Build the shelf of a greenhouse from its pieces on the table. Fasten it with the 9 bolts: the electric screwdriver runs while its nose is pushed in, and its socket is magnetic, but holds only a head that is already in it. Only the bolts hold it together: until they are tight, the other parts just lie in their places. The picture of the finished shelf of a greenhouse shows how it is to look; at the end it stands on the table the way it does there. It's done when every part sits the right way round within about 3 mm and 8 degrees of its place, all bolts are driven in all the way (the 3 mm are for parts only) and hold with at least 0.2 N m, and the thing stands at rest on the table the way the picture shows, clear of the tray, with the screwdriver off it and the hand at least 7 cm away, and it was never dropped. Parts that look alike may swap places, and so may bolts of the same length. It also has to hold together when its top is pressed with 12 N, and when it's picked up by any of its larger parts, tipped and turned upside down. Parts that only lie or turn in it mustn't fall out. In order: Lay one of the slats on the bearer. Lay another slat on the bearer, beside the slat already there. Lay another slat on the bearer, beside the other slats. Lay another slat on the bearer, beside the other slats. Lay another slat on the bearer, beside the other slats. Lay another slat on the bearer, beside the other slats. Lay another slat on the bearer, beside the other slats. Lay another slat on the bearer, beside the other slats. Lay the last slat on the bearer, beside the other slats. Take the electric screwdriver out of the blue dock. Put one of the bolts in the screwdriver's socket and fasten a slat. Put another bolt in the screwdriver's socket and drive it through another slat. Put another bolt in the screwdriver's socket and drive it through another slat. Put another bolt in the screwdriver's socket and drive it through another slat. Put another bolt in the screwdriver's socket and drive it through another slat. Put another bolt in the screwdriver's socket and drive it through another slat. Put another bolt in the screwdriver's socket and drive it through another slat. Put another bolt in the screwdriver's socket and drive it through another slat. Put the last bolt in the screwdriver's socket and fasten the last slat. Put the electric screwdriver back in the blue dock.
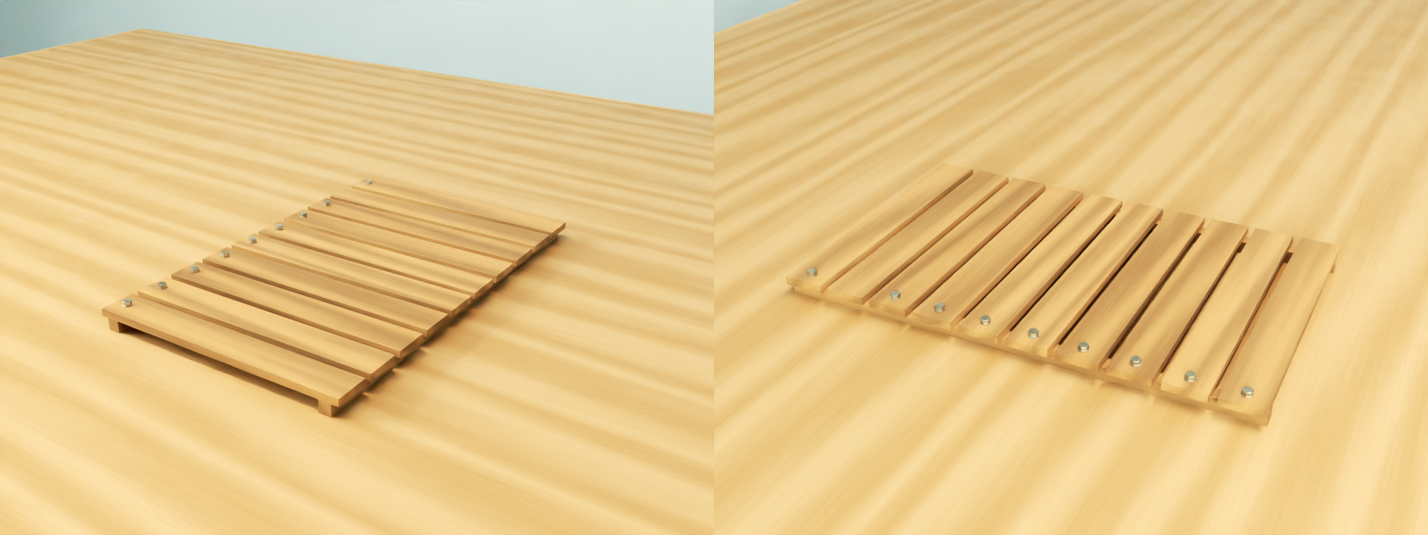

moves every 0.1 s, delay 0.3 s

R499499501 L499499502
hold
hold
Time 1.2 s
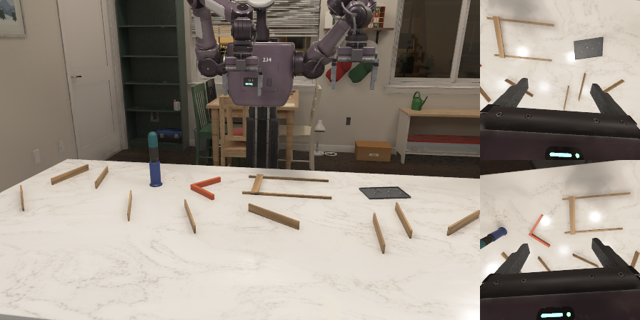C517 R502544586500600500599500487110e458453653 L591535558500600500599500486110e611466631

R499500502
hold
hold
hold
hold
hold
hold
hold
hold
hold
hold
hold
hold
L499499501
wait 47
L500499502
L502499503
L507500504
L512500505500500501500
L516501507500500502500
L519502508500500503500e510501509
L522503510500501503500
L525504513500501504500e514503512
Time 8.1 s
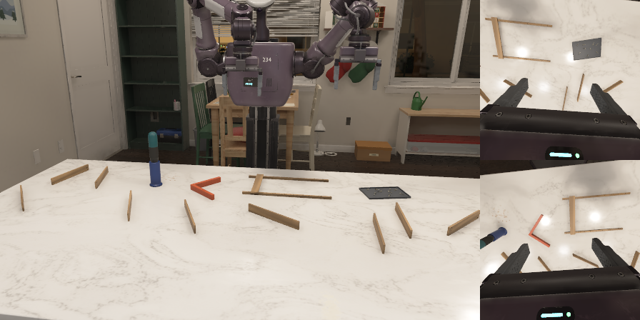C517 R502544586500600500599500487110e458453653 L594535559499600500599501486110e613467633

L527508516501501505500
L527511518501501506500e519508515
L527514520501502507500
L525517523501503508500e522512518
L522521525500504510500e522514520
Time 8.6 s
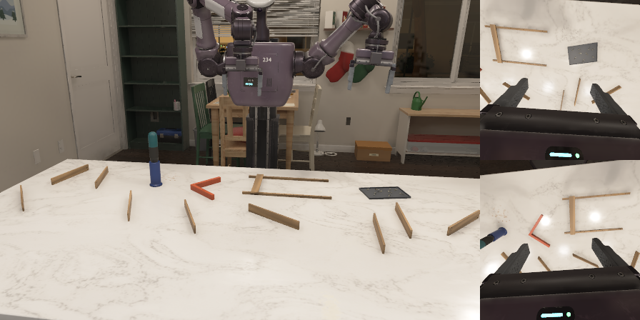C517 R502544586500600500599500487110e458453653 L607538565492600500598508485110e622469641

L518525525500505511500
L513527525499506511500e522522518
L509529524498507511500
L506529521497507511500
L503529518496507510500
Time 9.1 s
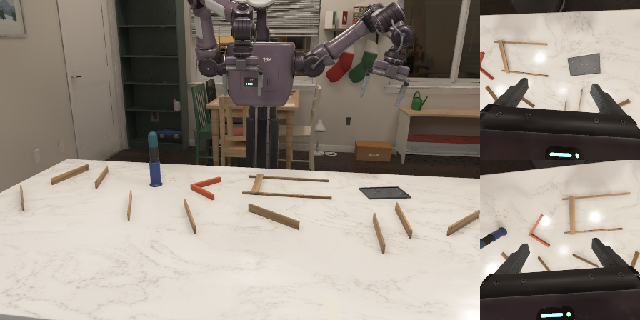C517 R502544586500600500599500487110e458453653 L620549578474597502594526478110e635477653

L499529515496508509500
L495529512495509508500e513529507
L492528508494509507500e512532505
L487528505493510506500e510533501
L482527504493512505500e508532497
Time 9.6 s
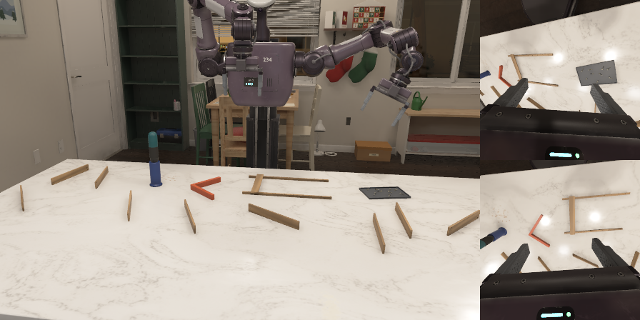C517 R502544586500600500599500487110e458453653 L623566588455589501583542463110e645492662

L477526502493514505500e506532492
L473525500493515505500e504532488
L468523498492517504500e502530485
L465520497491518503500
L464518496491519502500
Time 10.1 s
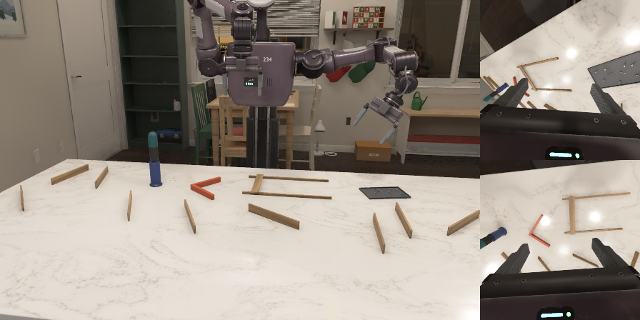C517 R502544586500600500599500487110e458453653 L615582589445584501567545441110e650509663

L463515496491520502500
L463512496491521501500e493518473
Re502500498 L465509495490521499500e491510472
L467507494489522498500
L467504495488525496500e488503469
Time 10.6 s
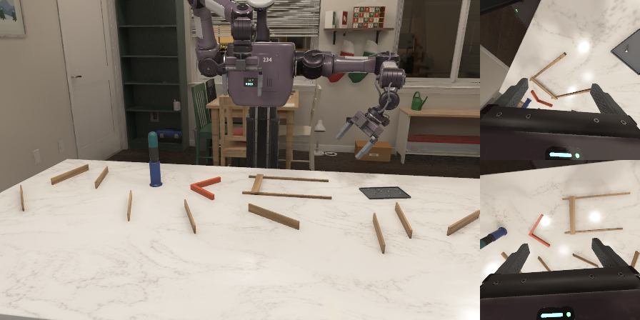C517 R502544586500600500599500487110e458453653 L598592587442581507543537418110e650522654

L472501495489523495500e487495470
Re501502498 L478502496490521495500e488493473
L482501495490520494500e487491475
Re502503499 L487498494490520493500e487489477
L491498494490519493500e487486479
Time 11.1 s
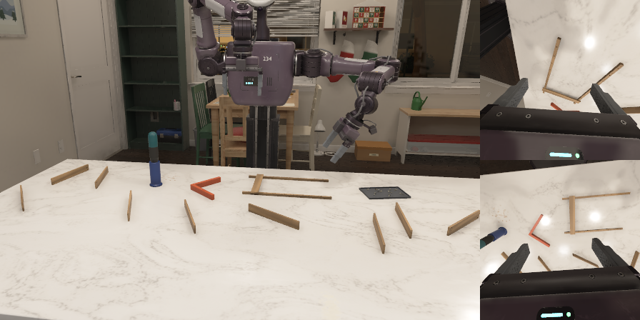C517 R502544586500600500599500487110e458452653 L581597583449585514505520402110e645525639

Re502503499 L494497493491517492500e487485482
L497497493492516492500e487483483
L501496493492515491500e488484486
L502493492492514491500e488482488
L504494492493513492500e489483490
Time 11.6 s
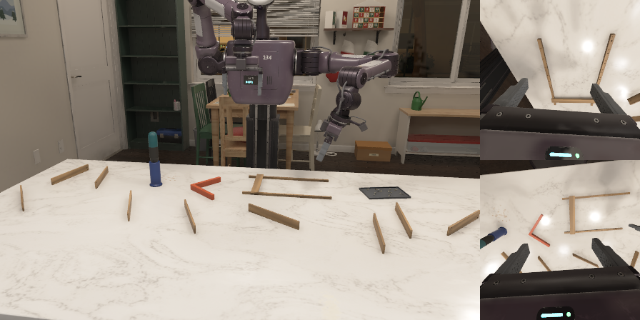C517 R502544585500600500599500487110e458452653 L573597579468594514466503406110e639518627

L505493493494511492500
L506493493494509493500e491484493
L507494494495508493500
L506494494496507494500e491487495
L505495496497506495500
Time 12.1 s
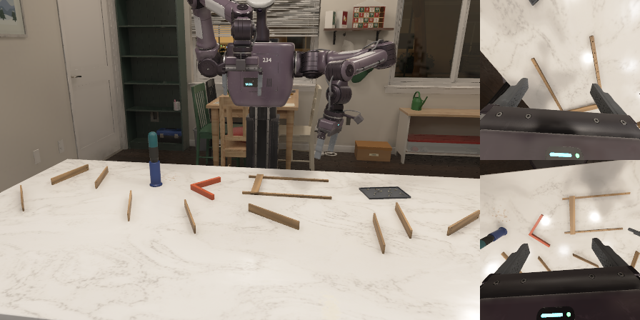C517 R502544586500600500599500487110e458453654 L575594574487599507443498418110e633509622

L504495497497505496500
L503496498498503497500e495493497
L502497499499501498500
hold
hold
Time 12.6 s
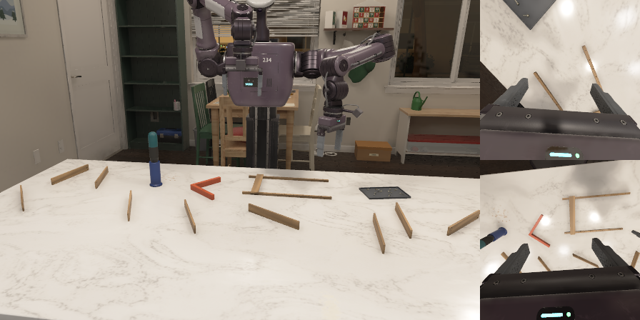C517 R502544586500600500599500487110e458453653 L578592571497600501433499426110e631504620

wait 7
R500500502
R502500503501501499500
R505501504502503497500
R507502504502505496500
R508503505503505496500
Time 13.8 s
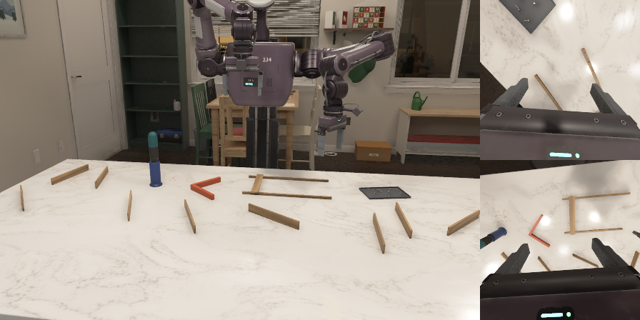C517 R502544586500600500599500486110e458453653 L579591570500600500432500427110e630502620

R510503507504506495500
R513503508505508494500e488510485
R515503509506510494500
R515502509507511493500
R516501510508512492500
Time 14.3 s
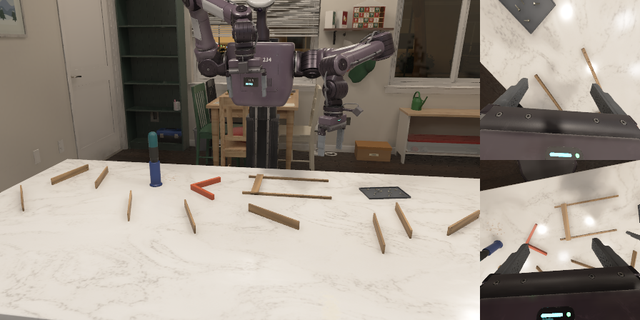C517 R507546588508599506597494476110e454455650 L579591570500600500432500427110e630502620

R516499510509513492500e481519482
R516497510511515491500
R515495510512516491500
R514493508513517491500e479524483
R511491505514517490500
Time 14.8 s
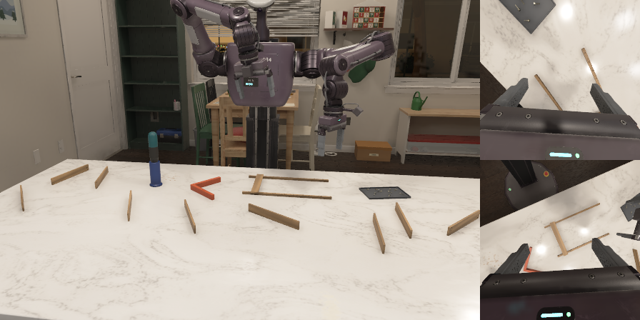C517 R516546593524595518587487453110e446463642 L579591570500600500432500427110e630502620

R507490501515517489500e475532485
R502489497515517488500
R497488492515516488500e473536490
R491489487514516487500
R484491483514517486500e473541498
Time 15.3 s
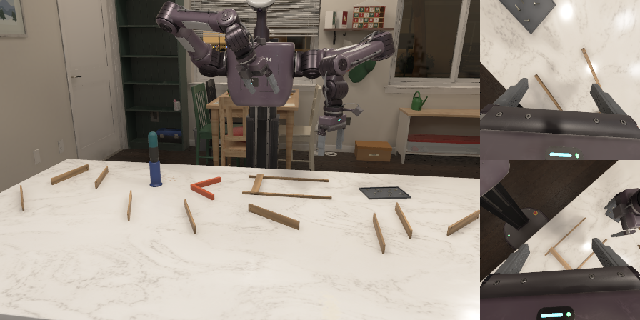C517 R523542595548582531565490425110e433477633 L579591570500600500432500427110e630502620

R477493480515518487500
R470497479516519487500e474542506
R464501478516520487500e474544510
R456506477517521488500e476542515
R450510478518521490500e478538520
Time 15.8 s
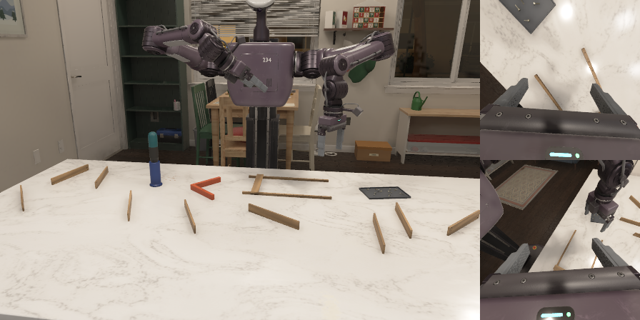C517 R516538587573561531539501408110e417497632 L579592570500600500432500427110e630502620

R443515481519522490500
R438519485519523491500e481533529
R432523490520523492500
R427530495520523493500e485524535
R424532501520524495500
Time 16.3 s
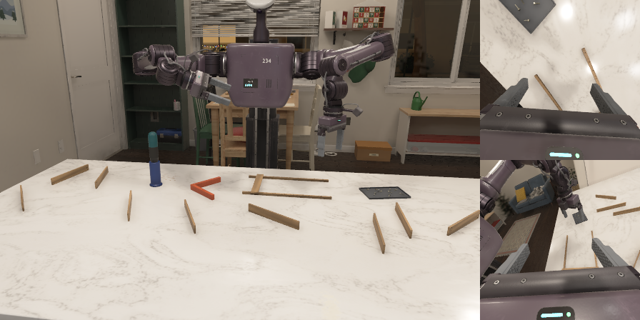C517 R491542573593536513502530405110e403519643 L579592570500600500432500427110e630503620

R422531509521524496500e489514539
R421529517521523497500
R421529524521523498500e493501538
R422525529520523499500
R424521534520522501500e496490535
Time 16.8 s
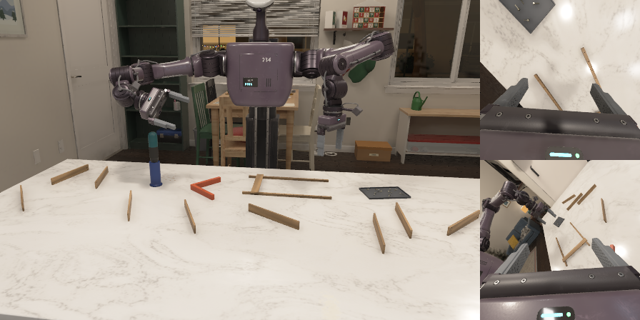C517 R446559571594526478466568435110e393531664 L579591570500600500432500427110e630502620

R427514538519521502500 Le497498498
R432507541519521503500
R438501542519520504500e502475524
R445498541519519504500e503473518
R452496537520518504500e504471513
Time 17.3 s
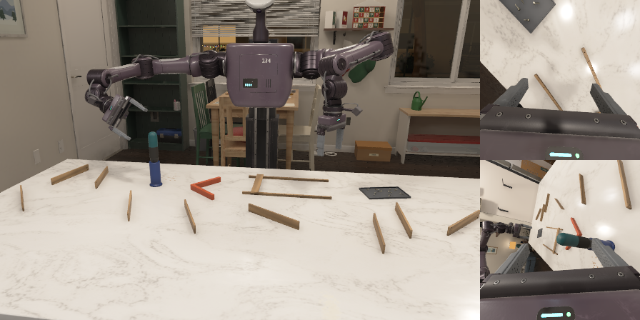C517 R402571588578541453447583483110e390526685 L579591570500600500432500427110e630502620

R460496532521518504500e505471508
R467494528522518504500
R470492525522518504500e506468498
R474493521520517504500
R478490515519516504500e507470490
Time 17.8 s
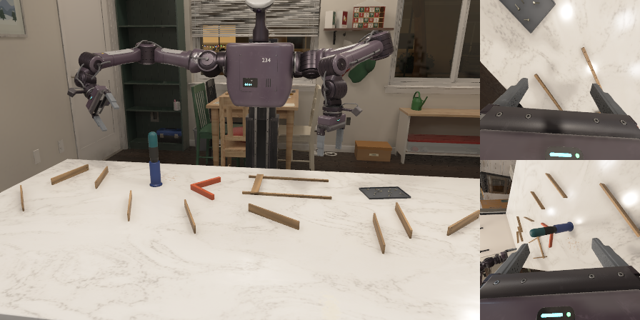C517 R373569607556566449444575535110e391510696 L579591570500600500432500427110e630502620

R482489510518516505500
R485489506516515506500e508474483
R488489503515513506500
R492489499514512506500
R494491495512511506500e509482476
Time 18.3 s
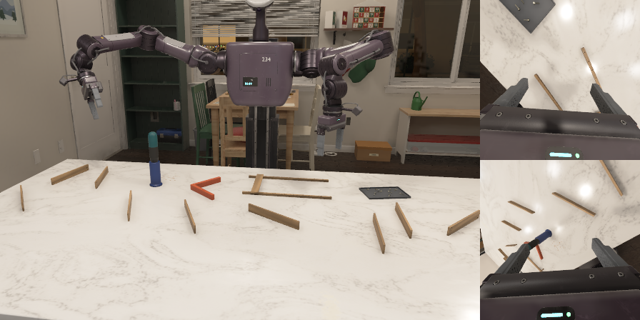C517 R360565614536585461455552572110e395494692 L579591570500600500432500427110e630501620

R497493493511510506500
R500494491510509505500
R501496490509509505500
R502498488508507505500e509490475
R504499488507506505500
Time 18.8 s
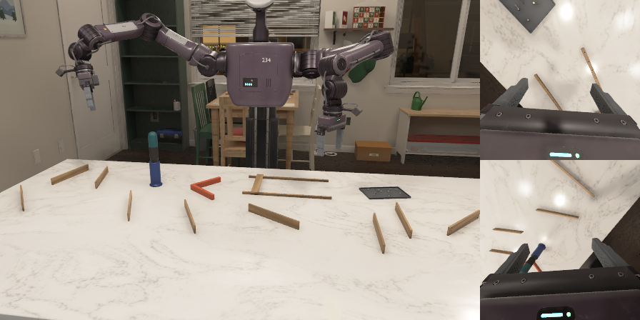C517 R355561612517596479470525592110e400483681 L579591570500600500432500427110e630502620

R506500489507506505500
R506501489506505504500
R506501490505504503500
R506502491504503503500
R505502492503503503500
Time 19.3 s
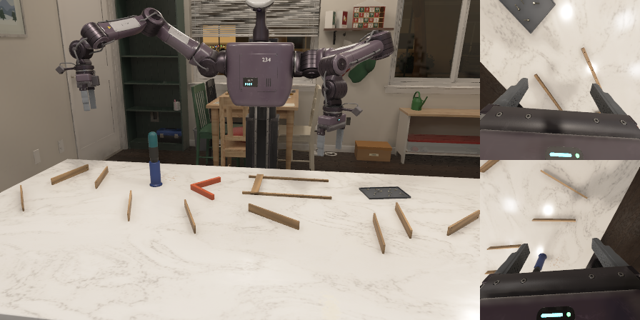C517 R357561605506600492481509598110e405479669 L579591570500600500432500427110e630502620

R505502494502502502500
R505502495502502502500
R504501497
R503501499501501501500
R502500500
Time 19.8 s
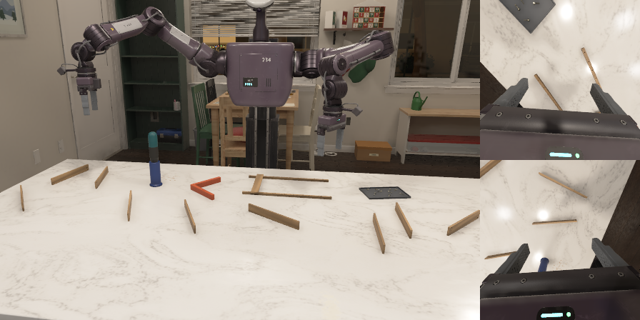C517 R359562600501600499486501599110e408479662 L579591570500600500432500427110e630502620

hold
hold
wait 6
B504495500
B512487500
B518481500
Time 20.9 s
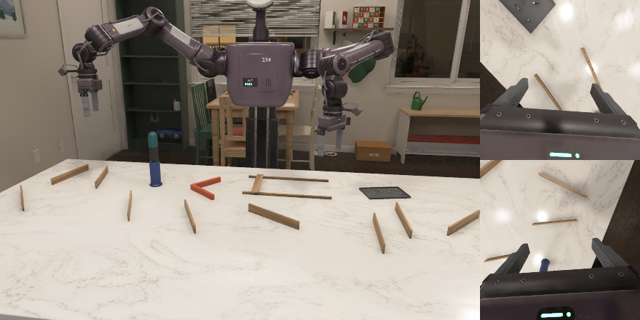C517 R360563599500600500488500599110e408479660 L579591570500600500432500427110e630502620

B516483500
B508491500
hold
hold
hold
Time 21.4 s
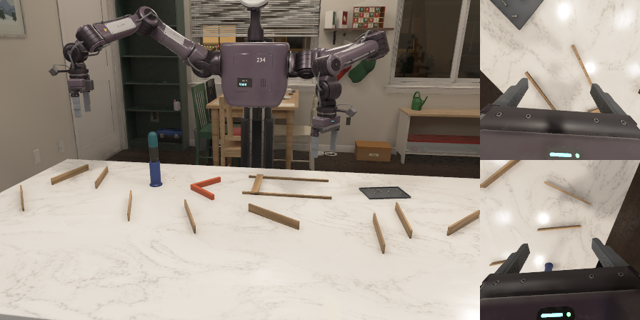C517 R353564593500600500488500599110e401479654 L571592564500600500432500427110e622502615

hold
hold
hold
hold
hold
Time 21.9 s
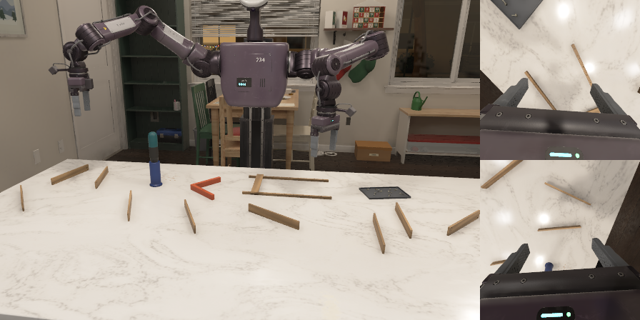C517 R354562594499600500488500599110e401479655 L573591566499600500432499427110e622502615

hold
hold
hold
hold
hold
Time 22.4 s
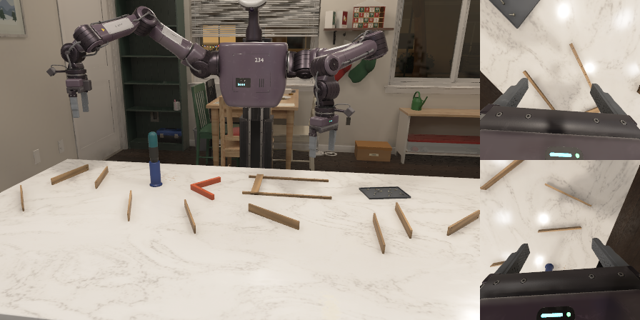C517 R352563594500600500488500599110e400479655 L571591565500600500432500427110e622502615

R501497502 L501498501
R501492502e501495496 L501493501e498493498
R501485501e500487496 L501485501e498485498
R501478501e500480496 L501479501e498478497
R501474501e500475496 L501474501e498474497
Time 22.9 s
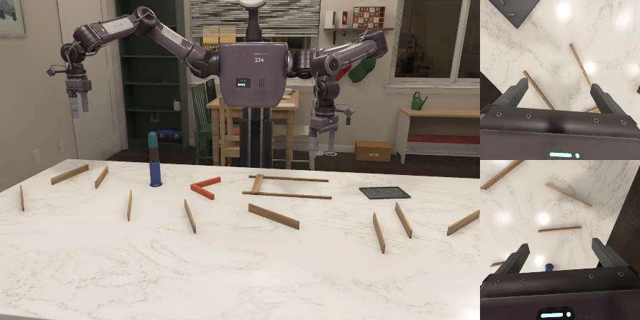C517 R352563593500600500488500599110e401479654 L571591565500600500432500427110e622502615

R502470501e500471496 L501471501e498471497
R502468501e499469496 L501469501e498469497
R501469501e498469496 L501469501e499469496
R501472501e496470495 L501472501e499471495
R501477501e494473496 L500478501e500476494
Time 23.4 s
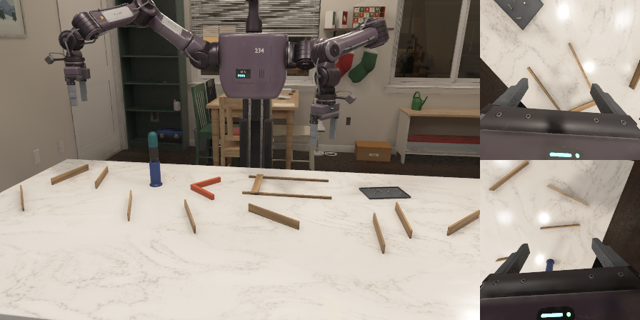C517 R352551593500600500488500599110e401467655 L571579565500600500432500427110e622490615

R501483501e493479496 L500484501e500483494
R501491501e494487496 L501491501
Le500497496
hold
hold
